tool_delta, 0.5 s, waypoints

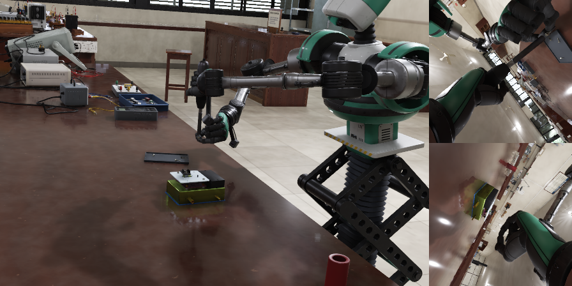R -21 419 1581, -85 24 -46, 47 -2 -88, 0, tips 18 40 106, 19 53 108, 7 45 64, -10 42 57, -21 41 52. L -68 265 1618, -78 10 62, -63 -13 -76, 0, tips 35 -64 103, 20 -40 66, 5 -38 66, -9 -34 61, -22 -33 58. Base. Camera 540, 2 26 97, 100 -8 0

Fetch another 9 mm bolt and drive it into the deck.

R493501499499500500501t500503498i501496498m500500500r500500500l500499501 L499500499500501500500t500499499i501494492m500493493r499493493l500493491 B500500500
